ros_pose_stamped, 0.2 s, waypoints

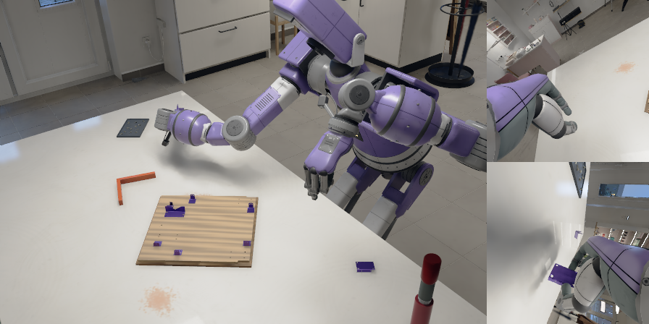R 339 -563 43, -83 1 -55, 2 -100 -5, 15, tips 17 25 106, 17 67 108, 6 44 66, -10 42 59. L 471 331 319, 0 0 -100, -97 -25 0, 5, tips 15 -32 124, 15 -62 125, 7 -44 74, -10 -41 66. Base. Camera 1060 1007 983, -43 -72 -55, -84 54 -6
right_pose: {position: {x: 0.3387, y: -0.5628, z: 0.0429}, orientation: {x: -0.881, y: -0.022, z: 0.472, w: 0.018}}
right_gripper: {position: 0.0151}
right_thumb: {thumb_x: 0.0173, thumb_y: 0.0251, thumb_z: 0.1063}
right_index: {index_x: 0.0172, index_y: 0.0666, index_z: 0.1080}
right_middle: {middle_x: 0.0064, middle_y: 0.0439, middle_z: 0.0662}
right_ring: {ring_x: -0.0103, ring_y: 0.0420, ring_z: 0.0590}
left_pose: {position: {x: 0.4707, y: 0.3308, z: 0.3190}, orientation: {x: 0.792, y: -0.611, z: 0.000, w: 0.000}}
left_gripper: {position: 0.0054}
left_thumb: {thumb_x: 0.0150, thumb_y: -0.0323, thumb_z: 0.1242}
left_index: {index_x: 0.0154, index_y: -0.0617, index_z: 0.1252}
left_middle: {middle_x: 0.0067, middle_y: -0.0438, middle_z: 0.0740}
left_ring: {ring_x: -0.0098, ring_y: -0.0405, ring_z: 0.0662}
base: {forward: 0.0000, left: 0.0000, turn_left: 0.000}

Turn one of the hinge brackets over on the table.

right_pose: {position: {x: 0.3427, y: -0.5523, z: 0.0350}, orientation: {x: -0.844, y: 0.002, z: 0.537, w: 0.005}}
right_gripper: {position: 0.0120}
right_thumb: {thumb_x: 0.0171, thumb_y: 0.0263, thumb_z: 0.1054}
right_index: {index_x: 0.0182, index_y: 0.0630, index_z: 0.1066}
right_middle: {middle_x: 0.0064, middle_y: 0.0440, middle_z: 0.0661}
right_ring: {ring_x: -0.0103, ring_y: 0.0413, ring_z: 0.0591}
left_pose: {position: {x: 0.4708, y: 0.3306, z: 0.3191}, orientation: {x: 0.792, y: -0.611, z: 0.000, w: 0.000}}
left_thumb: {thumb_x: 0.0152, thumb_y: -0.0316, thumb_z: 0.1241}
left_index: {index_x: 0.0154, index_y: -0.0616, index_z: 0.1251}
left_middle: {middle_x: 0.0067, middle_y: -0.0437, middle_z: 0.0740}
left_ring: {ring_x: -0.0098, ring_y: -0.0406, ring_z: 0.0657}
base: {forward: 0.0000, left: -0.0001, turn_left: 0.000}
